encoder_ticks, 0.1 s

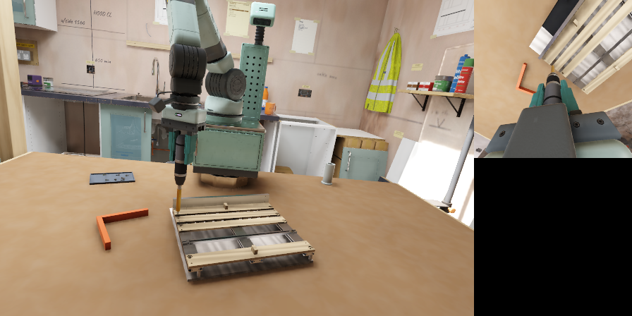R joints 45 36 40 119 -38 39 -136, 400 -127 961, -1 -1 -100, 40 92 -1, 31. Camera 1062 -43 1160, -96 8 -27, 5 99 11
2563,2457,2507,3401,1620,2494,498,31

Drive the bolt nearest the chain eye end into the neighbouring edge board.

2564,2436,2490,3415,1655,2479,574,0
